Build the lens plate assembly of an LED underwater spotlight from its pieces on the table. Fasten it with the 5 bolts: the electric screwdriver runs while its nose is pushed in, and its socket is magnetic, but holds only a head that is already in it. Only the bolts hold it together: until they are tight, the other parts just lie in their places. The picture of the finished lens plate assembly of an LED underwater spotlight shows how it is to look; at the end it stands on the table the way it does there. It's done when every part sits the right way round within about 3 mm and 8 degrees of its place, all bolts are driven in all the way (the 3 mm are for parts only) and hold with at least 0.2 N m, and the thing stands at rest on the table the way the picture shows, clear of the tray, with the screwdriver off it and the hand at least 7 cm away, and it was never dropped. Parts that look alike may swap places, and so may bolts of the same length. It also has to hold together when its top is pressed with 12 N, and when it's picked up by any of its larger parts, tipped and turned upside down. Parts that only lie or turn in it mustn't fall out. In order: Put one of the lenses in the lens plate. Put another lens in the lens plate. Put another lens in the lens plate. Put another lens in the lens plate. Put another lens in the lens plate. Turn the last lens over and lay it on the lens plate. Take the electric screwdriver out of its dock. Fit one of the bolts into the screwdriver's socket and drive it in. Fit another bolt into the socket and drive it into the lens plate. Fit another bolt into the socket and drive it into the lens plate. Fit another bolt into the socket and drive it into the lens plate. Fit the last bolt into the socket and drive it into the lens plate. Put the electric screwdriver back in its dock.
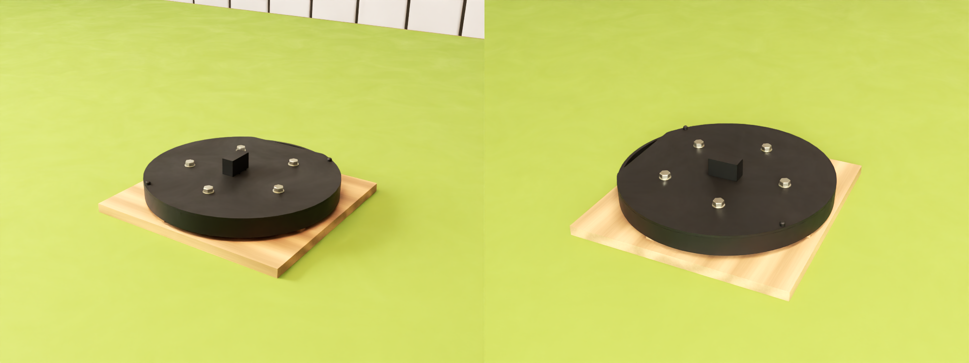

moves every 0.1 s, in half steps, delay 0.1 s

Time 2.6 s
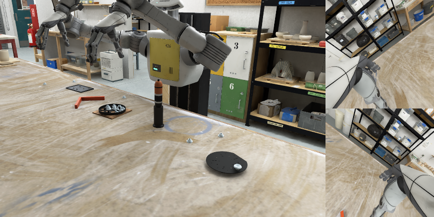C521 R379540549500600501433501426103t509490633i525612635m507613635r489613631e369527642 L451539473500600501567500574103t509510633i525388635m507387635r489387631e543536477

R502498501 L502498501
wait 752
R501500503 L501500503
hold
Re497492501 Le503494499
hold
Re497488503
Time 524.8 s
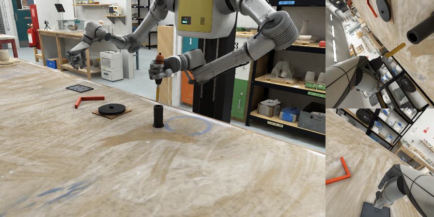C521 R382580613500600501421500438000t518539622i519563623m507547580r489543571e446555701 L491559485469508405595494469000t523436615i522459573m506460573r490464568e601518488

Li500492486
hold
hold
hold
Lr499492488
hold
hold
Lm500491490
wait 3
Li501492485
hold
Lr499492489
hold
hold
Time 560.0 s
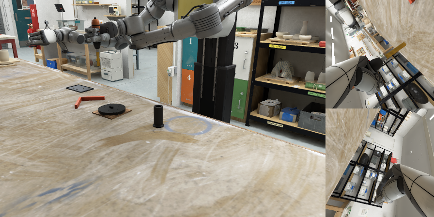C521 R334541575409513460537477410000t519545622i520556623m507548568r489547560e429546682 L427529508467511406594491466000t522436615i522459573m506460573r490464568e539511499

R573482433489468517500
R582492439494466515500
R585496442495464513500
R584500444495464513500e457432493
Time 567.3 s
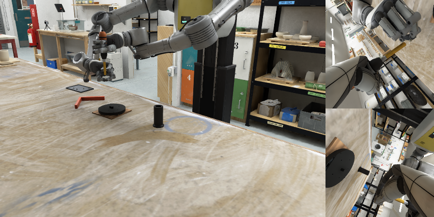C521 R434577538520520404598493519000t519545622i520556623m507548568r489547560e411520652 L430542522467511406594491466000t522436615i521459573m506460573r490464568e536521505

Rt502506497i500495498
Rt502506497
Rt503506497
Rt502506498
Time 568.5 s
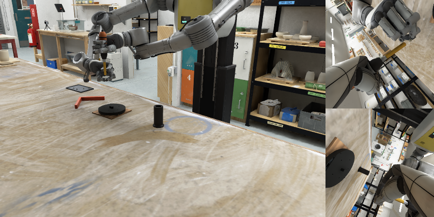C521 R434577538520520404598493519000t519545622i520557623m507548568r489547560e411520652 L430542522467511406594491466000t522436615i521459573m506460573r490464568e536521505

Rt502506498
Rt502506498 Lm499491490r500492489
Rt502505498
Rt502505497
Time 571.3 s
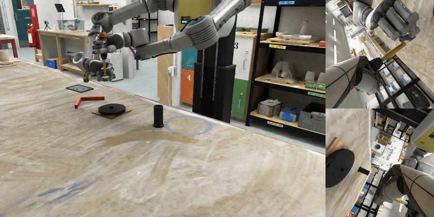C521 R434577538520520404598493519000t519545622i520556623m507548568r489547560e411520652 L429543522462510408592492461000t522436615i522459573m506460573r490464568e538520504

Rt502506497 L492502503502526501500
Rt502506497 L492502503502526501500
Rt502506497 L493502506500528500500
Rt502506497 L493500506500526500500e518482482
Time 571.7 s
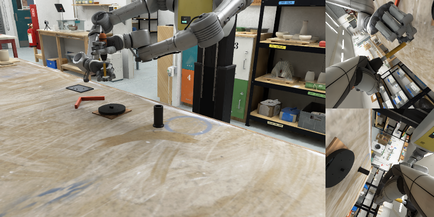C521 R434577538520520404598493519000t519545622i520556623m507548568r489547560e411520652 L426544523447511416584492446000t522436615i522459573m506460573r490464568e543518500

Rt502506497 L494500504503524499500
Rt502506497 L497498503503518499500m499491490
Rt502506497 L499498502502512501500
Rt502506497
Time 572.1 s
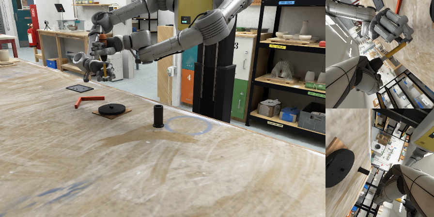C521 R434577538520520404598493519000t519545622i520556623m507548568r489547560e411520652 L424545524435511424575492435000t522436615i522459573m506460573r490464568e545516497

Rt502506497
Rt502506497i501496498 L504496502501502498500
Rt502506497
Rt502506497
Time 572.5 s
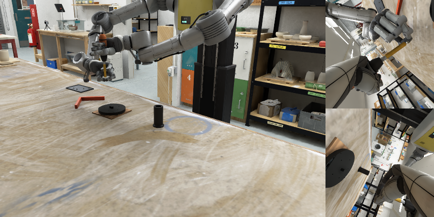C521 R434577538520520404598493519000t519545622i520556623m507548568r489547560e411520652 L424545525434511426574492433000t522436615i522459573m506460573r490464568e546516497

Rt502506497
Rt502506497 Lm500491491
Rt502506497
Rt502506497 Li500492487
Rt502506497
Rt502506497
Rt502506497
Rt502506497
Rt502506497 Lr500492490
Rt502506497
Rt502506497 L502500501
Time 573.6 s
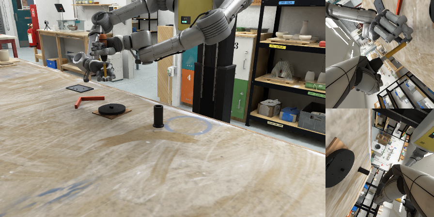C521 R434577538520520404598493519000t519545622i520557623m507548568r489547560e411520652 L424545525434511426574492433000t522436615i521459573m506460573r490464568e546516497

Rt502506497 L504504502500502500500
Rt502506497 L504506502
Rt502506497 Lm501491490
Rt502506497 L502502501
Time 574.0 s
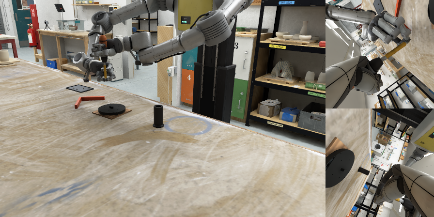C521 R434577538520520404598493519000t519545622i520557623m507548568r489547560e411520652 L424546525433510426573492432000t522436615i521459573m506460573r490464568e546517497

Rt502506497
Rt502506497
Rt502506497 L504498500503498499500i501492486
Rt502506497
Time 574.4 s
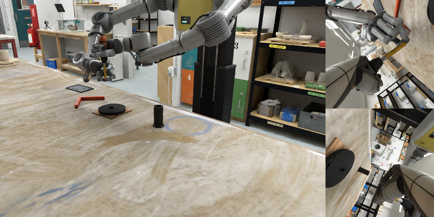C521 R434577538520520404598493519000t519545622i520557623m507548568r489547560e411520652 L424547525433511426573491433000t522436615i521459573m506460573r490464568e546517497

Rt502506498 L506498500502496501500m500491491
Rt502506498 L506498500500494500500
Rt502506497 L506498500500494500500m499491491
Rt502506497 L504496502503494499500
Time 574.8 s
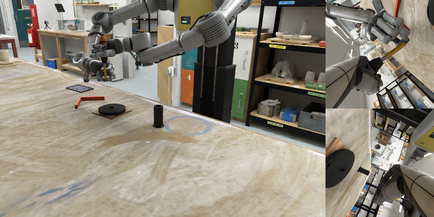C521 R434577538520520404598493519000t519546622i520557623m507548568r489547560e411520652 L425547524436510424575491435000t522436615i522459573m506460573r490464568e546518498

Rt503506497i501495498 L504496500503494499500
R503496499t503506497
Rt502506497 L503498499r499492490
Rt502506498 L503498499502502501500
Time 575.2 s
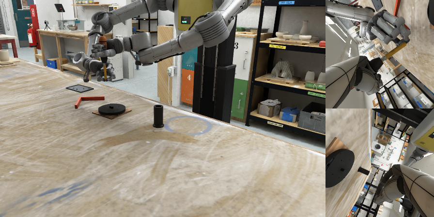C521 R434577538520520404598493519000t519546622i520557623m507548568r489547560e411520652 L425547524438511423577491437000t522436615i522459573m506460573r490464568e545518498

Rt502506498 L502498501502506501500
Rt502506498 L501498503502512501500
Rt503506497i500494497 L500498506502516501500i501492487e510492491
Rt503506497 L500498506502514501500
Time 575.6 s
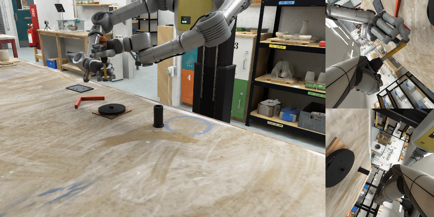C521 R434577538520520404598493519000t519546622i520557623m507548568r489547560e411520652 L424547525432511428572492431000t522436615i522459573m506460573r490464568e547517497

Rt503506497 L500498506500510500500
Rt503506498 L503498503503500499500
Rt503506498 L507498499503490499500
Rt503506498 L507498499502488501500
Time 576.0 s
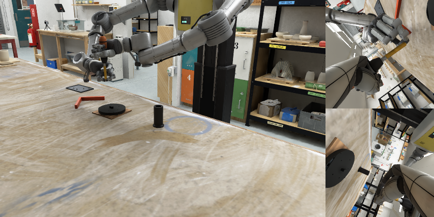C521 R434577538520520404598493519000t519546622i520557623m507548568r489547560e411520652 L424547525431511428571492430000t522436615i522459573m506460573r490464568e547517497

Rt503504498i501496498
Rt503504498m500500502r500499501
Rt503504498m500500503r500499502 Lm501491490
Rt503505498
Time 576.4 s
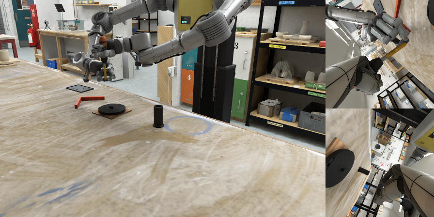C521 R434577538520520404598493519000t519546622i520557623m507548569r489546561e411520652 L424547525433510427573492432000t522436615i522459573m506460573r490464568e546517497

Rt503506498i501495498m500500501
Rt503506497i501494497m500500499r500500499 L504496502
Rt503506497m500500498
Rt503506497 L504492502
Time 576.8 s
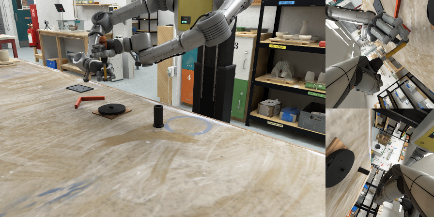C521 R434577538520520404598493519000t519546622i520557623m507548569r489546561e411520652 L424547525433510427573492432000t522436615i522459573m506460573r490464568e546517497

Rt503506497r500501499 L504488502m500491491
Rt503506498m500500499 L504484502
Rt503506498 L504484502
Rt503506497 L504484502i500492487
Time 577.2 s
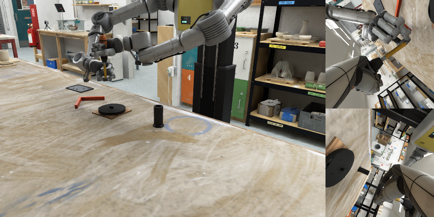C521 R434577538520520404598493519000t519546622i520555622m507548568r489547561e411520652 L424545525433510427573492432000t522436615i522459573m506460573r490464568e546516497

Rt500505498 L504484500m499491491
Rt500505498 L504486500
L504488500
hold
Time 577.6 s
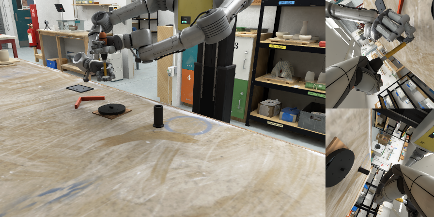C521 R434577538520520404598493519000t519546622i520555622m507548568r489547560e411520652 L424543525433511427573492432000t522436615i521459573m506460573r490464568e546515496

hold
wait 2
L504496500501500498500
hold
Lm500491491
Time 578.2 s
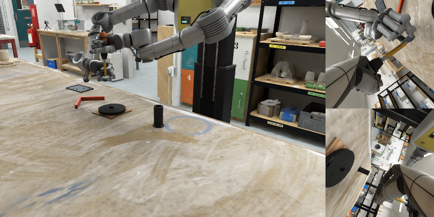C521 R434577538520520404598493519000t519546622i520555622m507548568r489547560e411520652 L424542525433511426573492432000t522436615i521459573m506460573r490464568e546514496

hold
L502496501
hold
Li501492487
Lm501491490
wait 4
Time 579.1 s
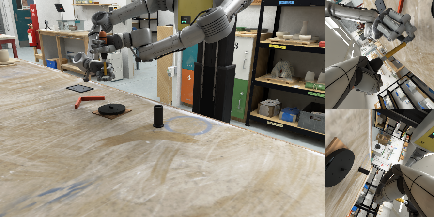C521 R434577538520520404598493519000t519546622i520555622m507548568r489547560e411520652 L424542525433511426573492432000t522436615i522459573m506460573r490464568e546514496

Lm500491491
hold
hold
hold
hold
Lm499491491
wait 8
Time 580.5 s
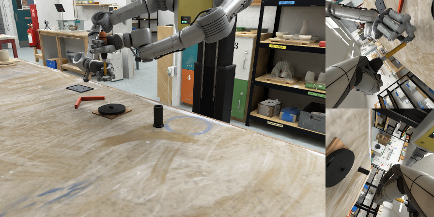C521 R434577538520520404598493519000t519546622i520555622m507548568r489547560e411520652 L424542525433511426573492432000t522436615i522459573m506460573r490464568e546514496

hold
Lm500491491
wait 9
Lm501491491
Lr500491491
hold
hold
hold
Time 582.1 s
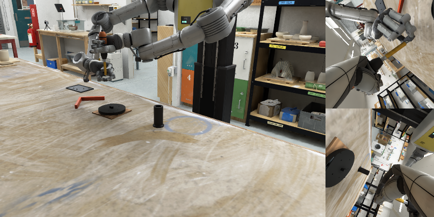C521 R434577538520520404598493519000t519546622i520555622m507548568r489547560e411520652 L424542525433511426573492432000t522436615i522459573m506460573r490464568e546514496

Lm500491490
Lr499492490
hold
Lm499491491
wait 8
Lr499492490
hold
hold
hold
Lm500491490
hold
hold
hold
hold
hold
hold
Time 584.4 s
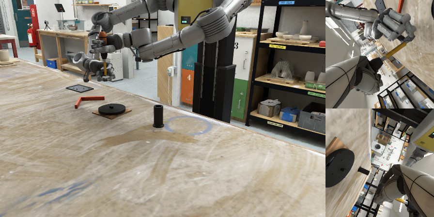C521 R434577538520520404598493519000t519546622i520555622m507548568r489547560e411520652 L424542525433511426573492432000t522436615i522459573m506460573r490464568e546514496

Li500492487
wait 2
R502496505t500505498i500496498m500500501
R501494513t500500499i500500499m500499505r500498504
R499488528t499494500i499505501m500497507r500499506 Lm501491491
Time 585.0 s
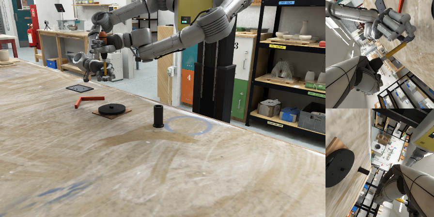C521 R434577538520520404598493519000t519546622i520555622m507548568r489547561e411519653 L424542525433511426573492432000t522436615i521459573m506460573r490464568e546514496

R496484542t499492500i499507501m499499510r500497508
R493482549503504499500r500498507e492476540
R491488546508514497500 Lm500491491
R492494536513522495500m500501502
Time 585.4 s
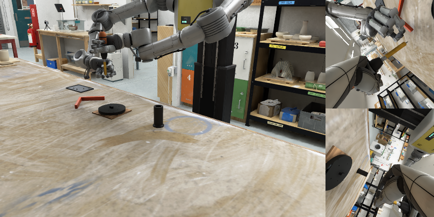C521 R432574547518521404598493517000t518539622i519563623m507546578r489543570e409515663 L424542525433511427573492432000t522436615i521459573m506460573r490464568e546514496

R494502524516528494500r500500501
R496506516518532492500
R497508512518534492500
R497508512518532492500
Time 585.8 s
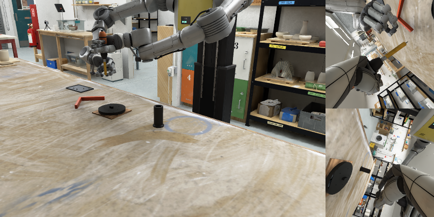C521 R430576551499533405599487494001t518538622i519563624m507547580r489543571e410514673 L424542525433511426573492432000t522436615i521459573m506460573r490464568e546514496

R497508512518532492500 Li501492487
R496506509518532492500
R496506509518532494500
R495508511518534494500 Lm499491491
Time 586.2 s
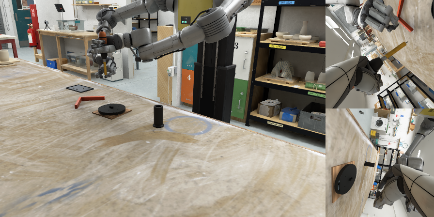C521 R428578554480546413594484470001t518538622i519563624m507547580r489543571e413518682 L424542525433511427573492432000t522436615i522459573m506460573r490464568e546514496

R495508511518534494500
R496506509518532492500
R497506507518532492500
R494506508518534494500 L504500500500498500500
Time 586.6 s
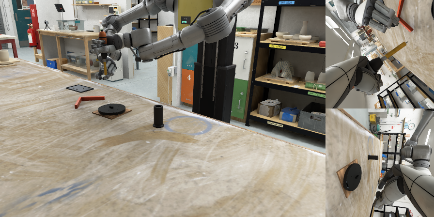C521 R426580556464558427583485447001t518538622i519563624m507547580r489543571e420529688 L424542525433511427573492432000t522436615i522459573m506460573r490464568e546514496

R492508508518534494500 L507506503500496500500
R491506505518534494500e538564497 L511514505500492500500
R493506506518534494500 L516524504502486501500m500491491
R493506506518534492500 L519534506502480501500e487532521
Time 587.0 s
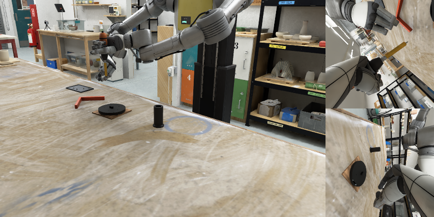C521 R423583558452569445568489427001t518538622i519563624m507547580r489543571e428541689 L426545525436510424576492435000t522436615i522459573m506460573r490464568e545518498

R493506506516534492500 L523544507500476500500
R493508506515534491500 L526550511500472500500
R492510508509534489500 L530556512500470500500
R492508508506534485500 L532556511499470502500
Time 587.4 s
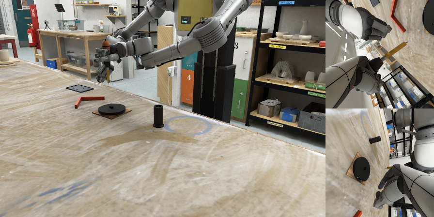C521 R421585561447578466548494412001t518538622i519563624m507547580r489543571e433549685 L430555526450510414586492450000t522436615i522459573m506460573r490464567e543528505

R492508510502534484500 L534554508499472502500e489554543
R490508509499534482500 L534550508502476501500
R491510507497534481500 L532548507502482501500
R491508507499532482500 L530544506500488500500
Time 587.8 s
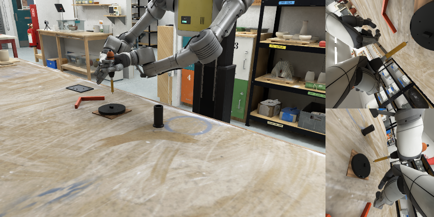C521 R419588563451585479524490403001t518538622i519563624m507547580r489543571e439556683 L437566527467509406594493466000t522436615i522459573m506460573r490464566e542538512

R490508509499532482500 L528540505500494500500m501491490r500491492
R488508508499532482500 L523534503
R490508509499532482500 L513528501e501510507
R489508511499532482500 L506522502r499491492
